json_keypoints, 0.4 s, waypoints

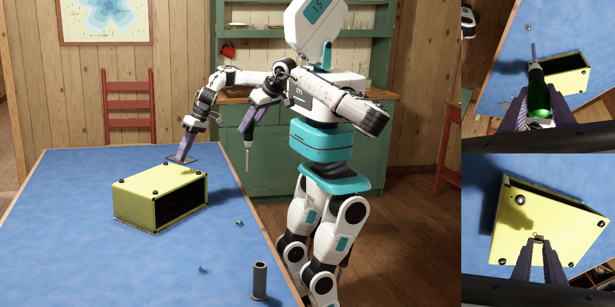R 619 -51 217, 43 0 -90, 63 71 30, 18. L 446 201 391, 28 -48 -83, 87 50 0, 38. Base. Camera 1007 1636 829, -31 -89 -33, -94 33 1
{"right": {"points": [567.9, -51.3, 325.7, 607.3, -64.4, 211.5, 631.3, -37.4, 222.9]}, "left": {"points": [412.8, 258.3, 490.6, 470.9, 215.1, 390.7, 420.8, 186.4, 390.6]}, "base": [0.0, 0.0, 0.000]}

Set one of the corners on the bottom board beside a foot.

{"right": {"points": [575.5, -127.2, 323.3, 601.1, -122.6, 205.1, 630.0, -114.2, 216.0]}, "left": {"points": [412.4, 258.3, 491.5, 454.4, 205.9, 391.5, 436.6, 195.7, 391.4]}, "base": [0.1, -0.1, 0.000]}
